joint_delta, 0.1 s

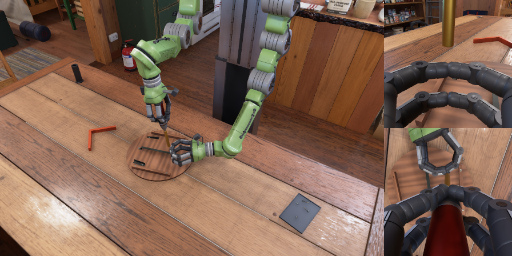R joints -17 1 80 28 60 -137 58, 528 -25 1045, -2 14 -99, 97 25 1, 0, tips 20 -5 145, 18 6 145, -18 8 145, -18 -11 146. L joints 1 -10 26 45 120 -67 -15, 524 -5 861, 57 -81 -12, -82 -57 -5, 0, tips 19 5 130, 18 -5 130, -18 -5 131, -18 6 131. Torso joints 805. Base. Camera 1109 504 1710, -61 -41 -68, -56 83 0

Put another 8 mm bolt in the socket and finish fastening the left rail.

R495506497497498500504500t498509496i500487494m500487493r500514493 L506504497496502492502500t500497498i500504498m500505497r500495497 B500466500
